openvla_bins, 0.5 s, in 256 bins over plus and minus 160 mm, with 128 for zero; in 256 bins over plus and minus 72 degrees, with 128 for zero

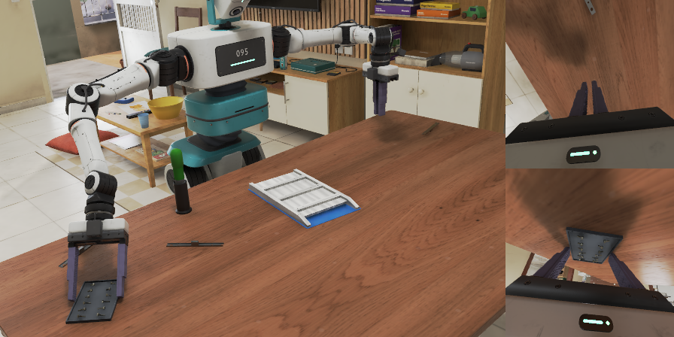R -349 279 1226, 6 92 -38, 100 -7 -1, 96. L 444 -200 1927, 8 92 39, 50 30 -81, 12. Base. Camera 722, -7 -92 -39

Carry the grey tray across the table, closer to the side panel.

128 124 126 128 128 128 171 128 128 128 128 128 128 23 128 128 128
